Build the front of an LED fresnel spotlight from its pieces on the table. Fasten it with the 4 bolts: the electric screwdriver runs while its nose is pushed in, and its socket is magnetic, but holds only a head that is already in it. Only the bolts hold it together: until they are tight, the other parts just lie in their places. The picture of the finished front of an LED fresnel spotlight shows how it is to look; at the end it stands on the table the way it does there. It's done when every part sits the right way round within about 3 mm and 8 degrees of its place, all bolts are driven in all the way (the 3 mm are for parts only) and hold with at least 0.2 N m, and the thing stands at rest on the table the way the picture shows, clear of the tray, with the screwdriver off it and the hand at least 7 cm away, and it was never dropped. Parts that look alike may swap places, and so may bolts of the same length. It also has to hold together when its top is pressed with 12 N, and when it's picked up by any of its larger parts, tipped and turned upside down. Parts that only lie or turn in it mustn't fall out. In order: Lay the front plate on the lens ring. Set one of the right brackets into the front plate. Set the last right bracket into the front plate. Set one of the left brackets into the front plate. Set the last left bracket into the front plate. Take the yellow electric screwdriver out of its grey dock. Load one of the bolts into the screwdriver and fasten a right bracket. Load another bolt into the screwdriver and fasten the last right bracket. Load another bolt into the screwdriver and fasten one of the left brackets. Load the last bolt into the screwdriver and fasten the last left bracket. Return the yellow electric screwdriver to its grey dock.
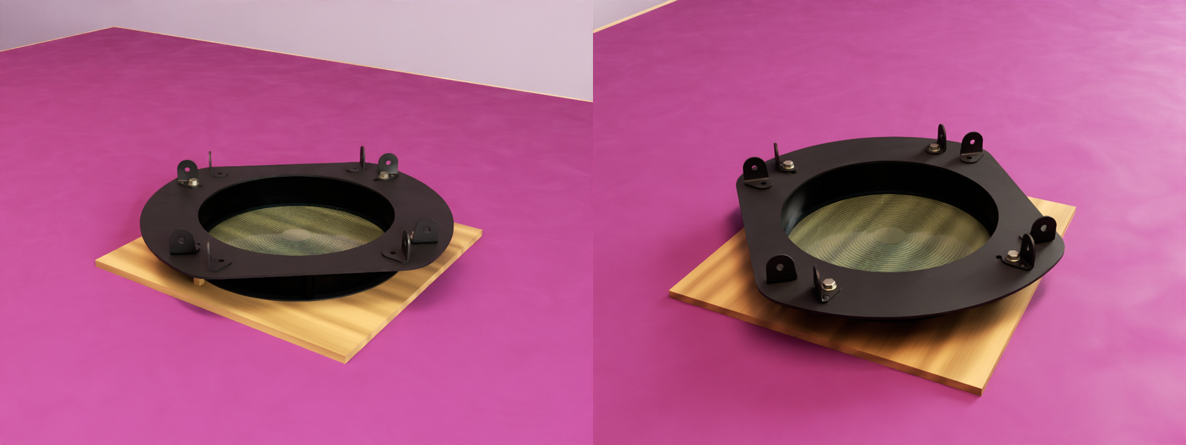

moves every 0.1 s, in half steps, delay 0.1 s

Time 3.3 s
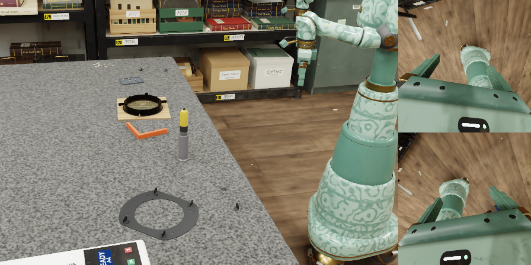C528 R628670812499600499518501598110e684592852 L610671692500600501517500599110e682621683

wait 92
B501502501
B504506503
L500500498 B506511504
B509515506
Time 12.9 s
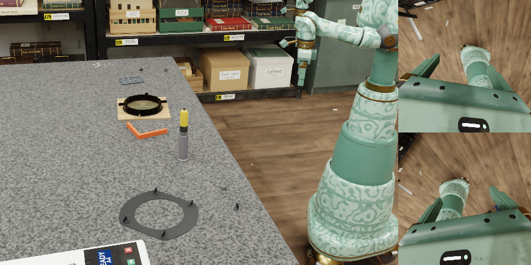C528 R627670811498600499518501598110e683592851 L610671690500600500516500599110e682621682

B511519508
B514523510
B516527511
B518531513
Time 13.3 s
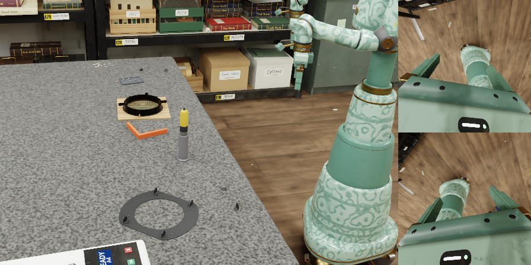C528 R618670801499600499515501599110e675592843 L604671680500600500514500599110e677621675

B520535515
B523539516
R500498498 B525542517
B526545519
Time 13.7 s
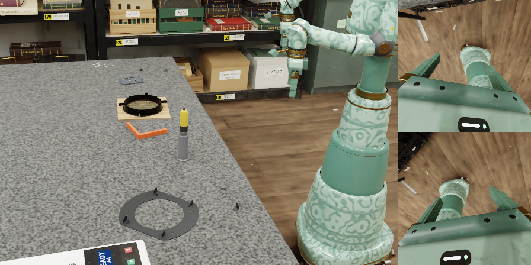C528 R604670783499600499511501599110e660592829 L595671661500600500509500600110e669621661

B527547520
B529550521
B530552522
B530554522
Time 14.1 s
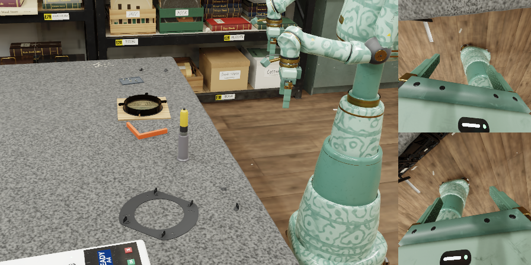C528 R587670759499600499505501600110e640592808 L585671637500600500503500600110e659621641

B532556523
B532556524
B533557524
B533557523
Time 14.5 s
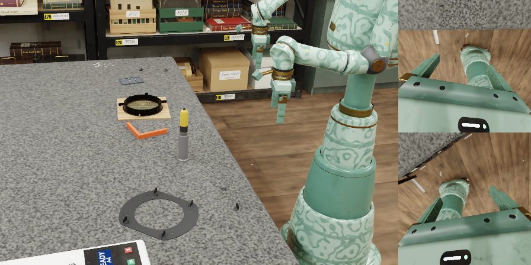C528 R568670729499600499498501600110e618592782 L575671607500600500496500600110e648621617

B533558524
B533558524
B532556524
B532556523
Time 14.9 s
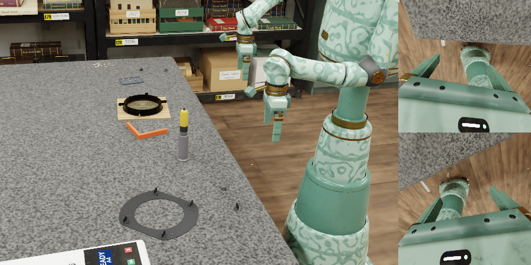C528 R552670697499600499491501600110e598592754 L567671576500600501489499599110e640621591

B531554523
B530552522
B529550521
B528548520
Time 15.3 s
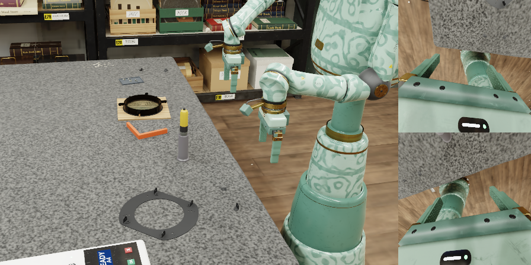C528 R538670667499600499485501599110e580592726 L561671547500600501483499598110e633621566

B526545519
B524543518
B523539516
B521535514
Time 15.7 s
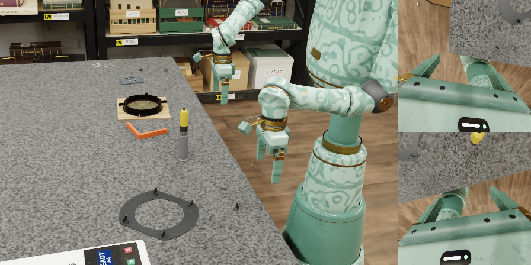C528 R529670641499600499479501598110e566592702 L558671522500600501477499597110e628621545

B519532513
B516528512
B514524511
B512520509
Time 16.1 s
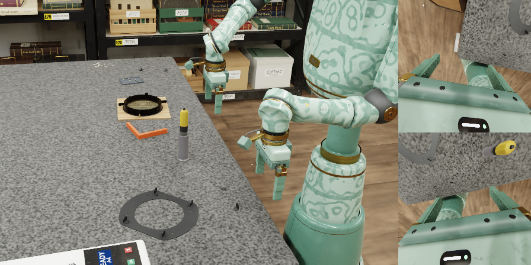C528 R523670622499600499476501597110e558592684 L557671505500600501474499596110e626621530

B509516506
B506511504
B504506503
hold
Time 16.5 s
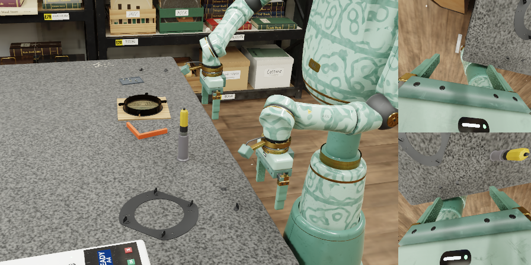C528 R520670614499600499474501597110e554592675 L557671497500600501472499596110e625621522

hold
hold
hold
hold
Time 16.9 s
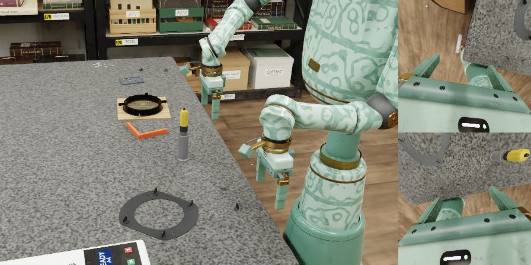C528 R520670614499600499474501596110e553592674 L557671497500600500472500596110e625621521

hold
hold
hold
hold
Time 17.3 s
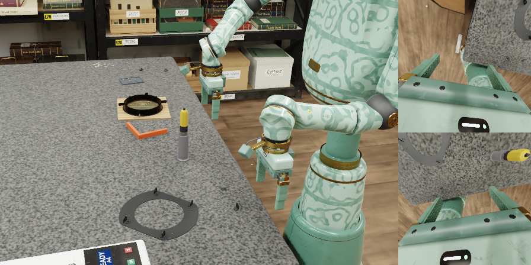C528 R520670614499600499474501596110e553592674 L557671497500600500472500596110e625621521

hold
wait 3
L496498502
L482494507500502504500
L461486516501506510500e487498485
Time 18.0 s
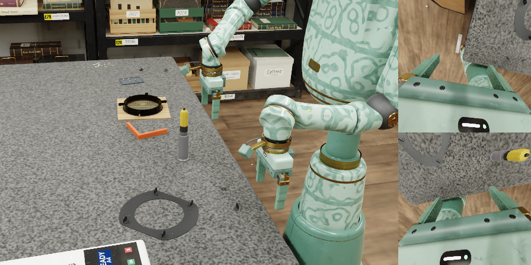C528 R520670614499600499474501596110e553592674 L556671497500600500472500596110e625621521

L441476527503510516500e483496473
L426468540503514518500e474494465
L417464552505518520500e466490462
L413462562505520522500e460486454
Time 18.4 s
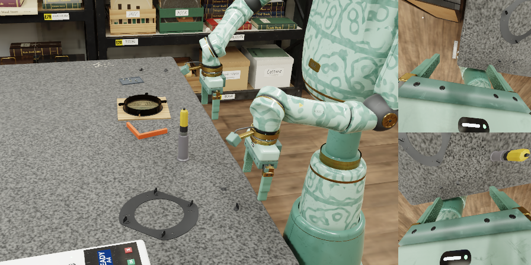C528 R520670614499600499474501596110e553592674 L545666503490599502479496598110e620620517

L415460570507522522500e457482448
L426464578509524520500e453476440
L444472577509522514500e455470436
L462486570507520510500e454464432
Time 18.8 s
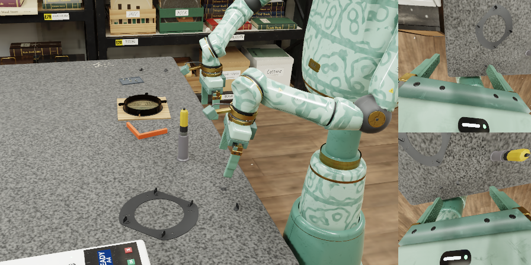C528 R520670614499600499474501596110e553592674 L527659517477597508495490599110e611617507

L483500555506518504500e456458430
L500516534506514496500e458452428
L514528509503508490500e462448428
L525538483499502486500e468446432
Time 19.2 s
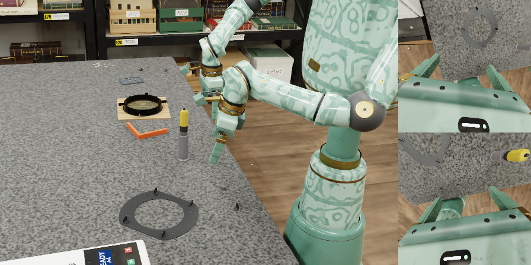C528 R520670614499600499474501596110e553592674 L522659529476596514508487599110e601608493

L534544458497494484500e475442433
L539546434497486482500e481440435
L542544418495482482500e487442441
L541540406493478482500e491444446
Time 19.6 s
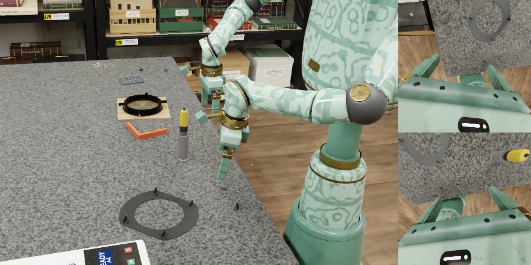C528 R520670614499600499474501596110e553592674 L528668522486598512503489599110e596596479

L541532404493476484500e496448452
L537522408493476486500e500454460
L534516412493476490500e502460466
L526512427494478492500e503468474
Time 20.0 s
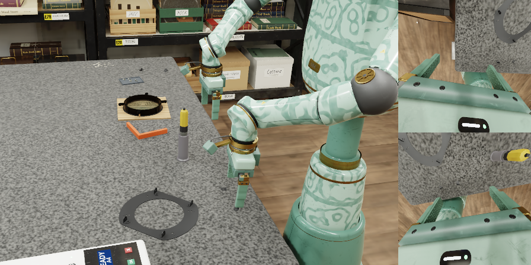C528 R520670614499600499474501596110e553592674 L537675502495600505485494599110e595586469

L521508443496484494500e503476482
L516504461498490496500
L509500482498494498500
L504500496
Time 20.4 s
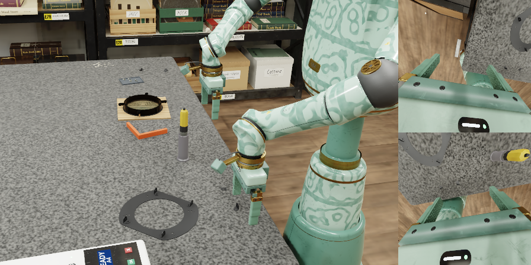C528 R520670614499600499474501596110e553592674 L541677489499600502473498596110e596580464

hold
hold
hold
hold
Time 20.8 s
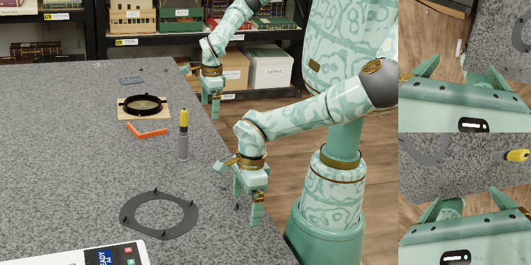C528 R520670614499600499474501596110e553592674 L542677489499600501472499596110e596580464

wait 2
Re482480501
Re468464500
Re464458498
Re468460496
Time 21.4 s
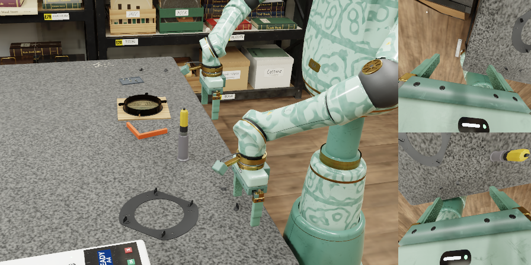C528 R520670614499600499474501596110e550588674 L542677489499600501472499596110e596580464

Re468462494
Re470462492
Re473466489
hold
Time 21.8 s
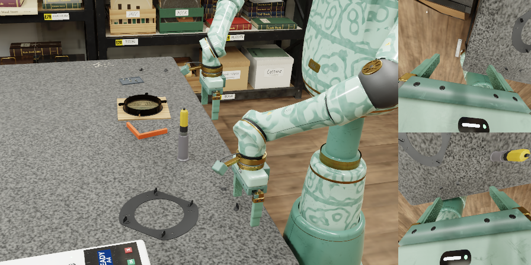C528 R520670614499600499474501596110e543580673 L542677489499600501472499596110e596581464

hold
hold
hold
hold
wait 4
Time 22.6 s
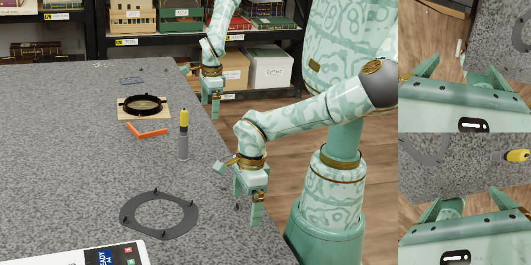C528 R520670614499600499474501596110e542577672 L542677489499600501472499596110e596580464

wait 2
R500498500 L500498500
Re496506506 Le500502492
hold
Re496510508 Le501508490
L500496500
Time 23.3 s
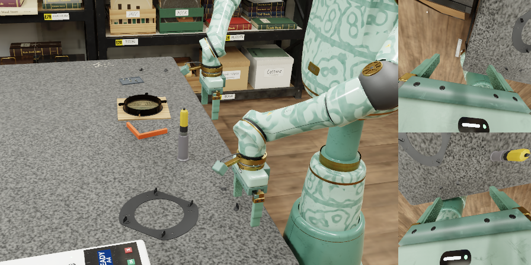C528 R520670614499600499474501596110e541578673 L542677489499600501472499596110e596581463

Re498512508 Le503512490
hold
Re497516510 Le503516488
R500496500 Le503514488
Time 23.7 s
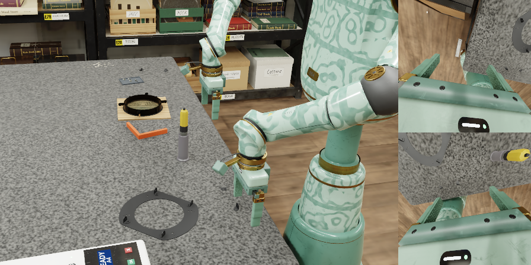C528 R520669614499600499474501596110e541580674 L542677489499600501472499596110e597583461

Le503518486
Le501514488
Le503516490
Re496516508 L500498500e503516490
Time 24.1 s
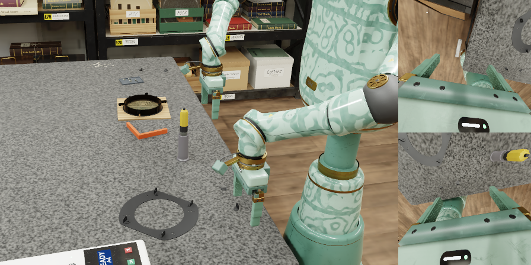C528 R520669614499600499474501596110e540584676 L542677489499600501472499596110e598586458

Re496518508 Le503518488
Re496520508 Le503520488
Re496520508 Le503520488
Re496522508 Le503520488
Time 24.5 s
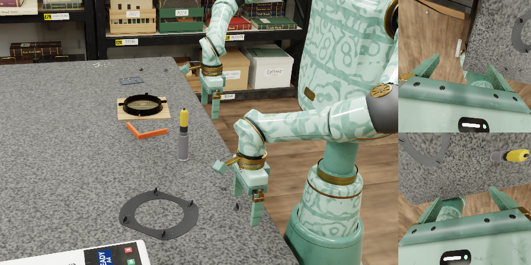C528 R520669614499600499474501596110e540587678 L542677489499600501472499596110e599590456

Re496522508 Le501522488
Re496524508 Le503522488
Re496524508 Le501522490
Re496524508 Le501524490
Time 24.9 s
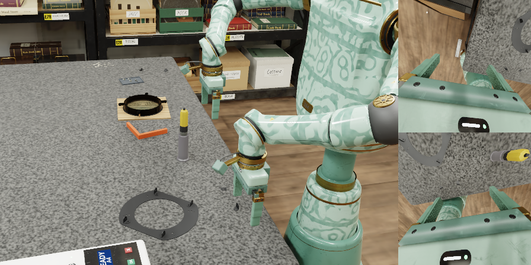C528 R520669614499600499474501596110e539592680 L542677489499600501472499596110e599594453

Re496524506 Le501526490
Re494524506 Le501526490
Re494524506 Le501524490
Re494526506 Le501524490
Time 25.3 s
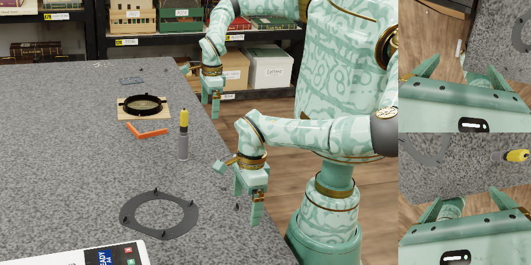C528 R520669614499600499474501596110e538597682 L542677489499600501472499596110e600599451

Re494526506 Le499526490
Re494526504 Le499528490
Re494526504 Le499526490
Re494526504 Le497526490
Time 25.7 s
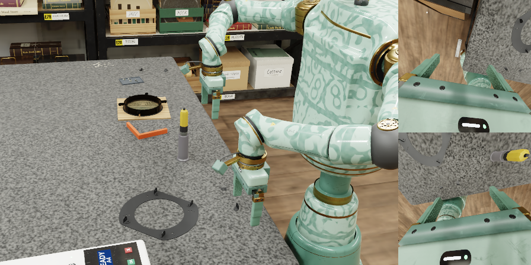C528 R520669614499600499474501596110e538603683 L542677489499600501472499596110e600605449

Re492526504 Le497526490
Re492526502 Le498526492
Re492526502 Le498526492
Re492524502 Le498526492
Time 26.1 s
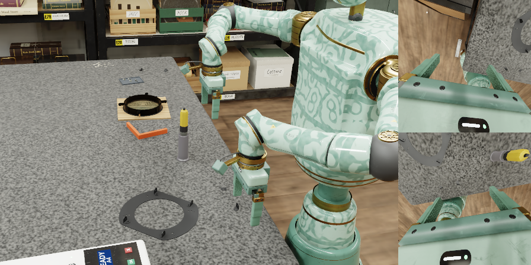C528 R520669614499600499474501596110e536608684 L542677489499600501472499596110e600610447

Re492524502 Le496526492
Re492524500 Le496526492
Re492522500 Le496524494
Re492522500 Le496522494
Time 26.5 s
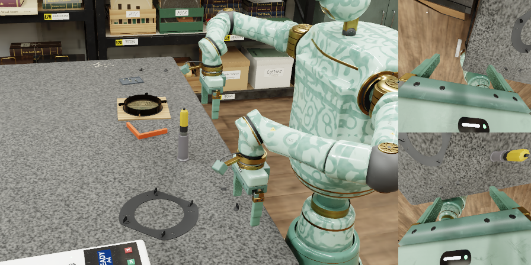C528 R520669614499600499474501596110e535613685 L542677488499600501472499596110e600616446

Re494520500 Le496522494
Re494520500 Le496522494
Re494520498 Le496520496
Le496520496
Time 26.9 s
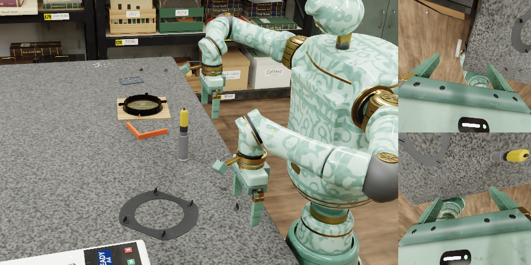C528 R520669614499600499474501596110e534618685 L542677489499600501472499596110e599620445

L500500500
Re494516498 Le496520496
R502500500
R502504500e494518498 Le494520496
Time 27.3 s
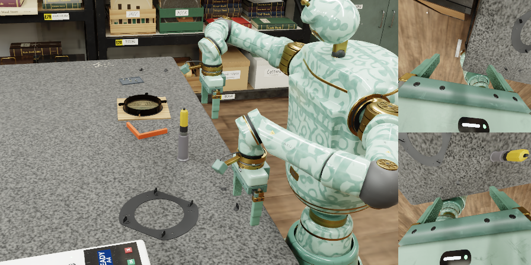C528 R520669614499600499474501596110e533621685 L542677489499600501471499596110e599624444

hold
Re494518498 Le494518496
L500500500
Le496516496
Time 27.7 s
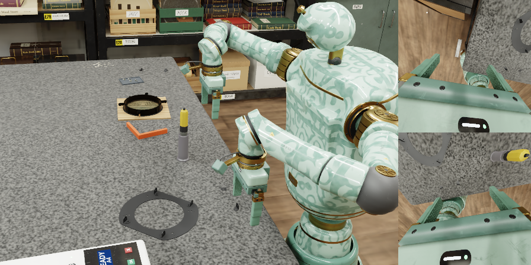C528 R520670614499600499474501596110e532624684 L542677489499600501472499596110e598627444

hold
hold
R500500500 Le498506498
hold
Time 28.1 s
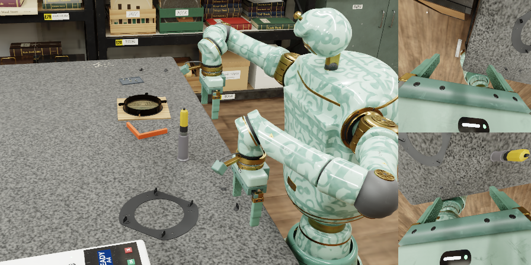C528 R520669614499600499474501596110e531626684 L541677488499600501472499596110e597629443

hold
hold
hold
hold
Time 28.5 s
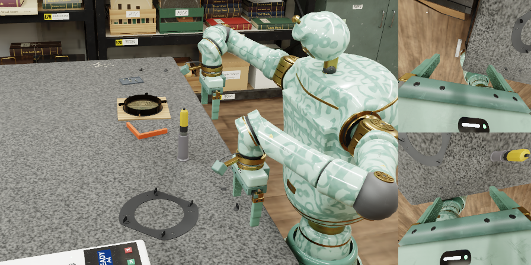C528 R520670614499600499474501596110e531627684 L542677489499600501471499596110e597630443

hold
R500500500
hold
hold
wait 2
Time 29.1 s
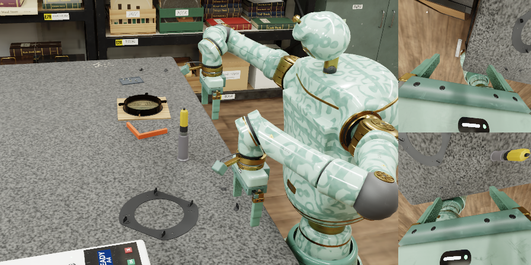C528 R520670614499600499474501596110e531627684 L542677489499600501472499596110e597630443

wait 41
L500500502500502500460
L494506506502510500460
L485514515504522498460
L469526526506536498460
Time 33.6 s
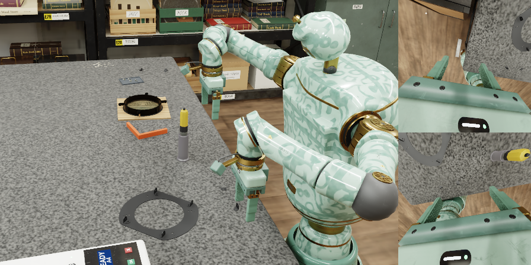C528 R520670614499600499474501596110e531627684 L541678489500600502477498597066e596630443

L458534534506550498460
L454538538508558500486
L452540538510560499500
L450540537510562501500
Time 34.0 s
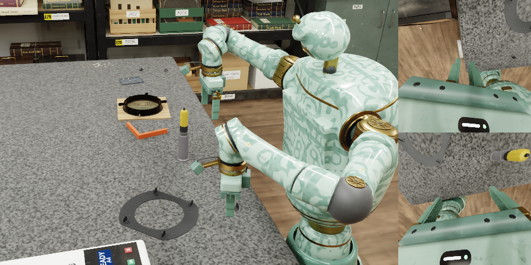C528 R520670614499600499474501596110e531627684 L532685497503600507513493599020e586636447

L450540537510562503500
L450542539510560503500
L450544541512560503500
L450542543512562505500
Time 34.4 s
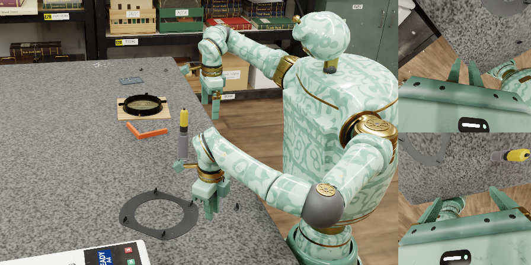C528 R520670614499600499474501596110e531627684 L521694505507599512555486583020e575645453

L450542541512562507500
L450542539512560507500
L448542539514560507500
L448540541514560509500e465552560
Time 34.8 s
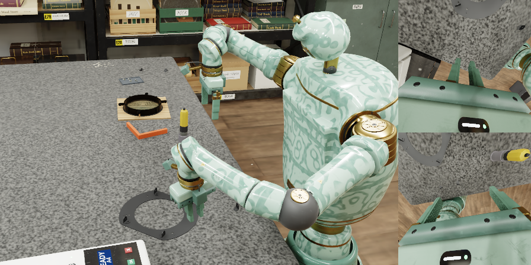C528 R520670614499600499474501596110e531627684 L508705515511598519588481544020e564657466

L450540541515560511500
L452542538515560511500
L452544536515558511500
L450544539515558513500
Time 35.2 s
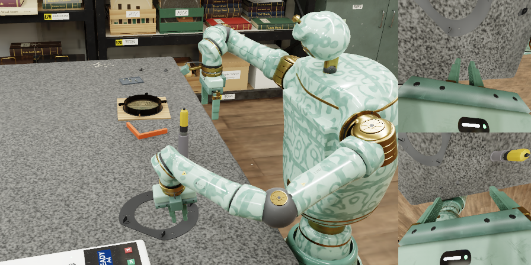C528 R520670614499600499474501596110e531627684 L499712522514596523599484506020e558664477

L450542539517558515500
L454544538515554515500
L460544534513544513500
L473546529508530510500
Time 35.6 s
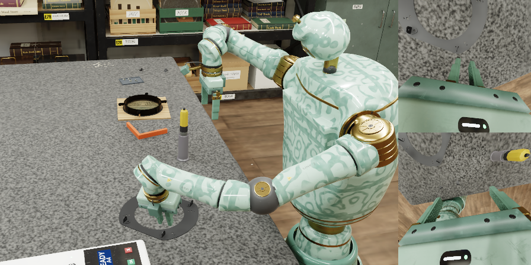C528 R520670614499600499474501596110e531627684 L490722530517594528594494465020e552668494

L489546523504518506500
L499540516
L503532510
L502522506
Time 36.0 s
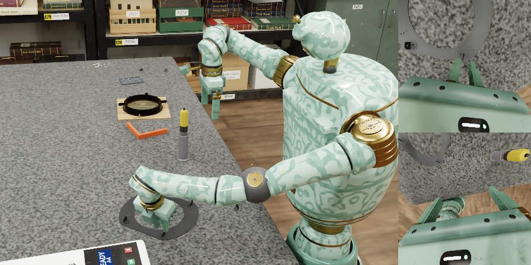C528 R520670614499600499474501596110e531627684 L488731535517594530589498454020e549668505

L502514504500500502500
L500506504
hold
hold
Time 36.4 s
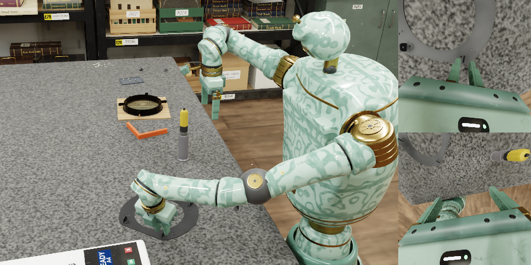C528 R520670614499600499474501596110e531627684 L488734536517594530589499454020e550670506

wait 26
L502504502
L502514506
L502520508500498502500
L502520508
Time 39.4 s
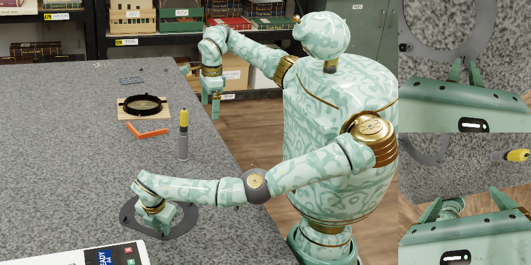C528 R520670614499600499474501596110e531627684 L488735536517594530589499454020e550670507

L502516504
L502510504
L502504502
hold
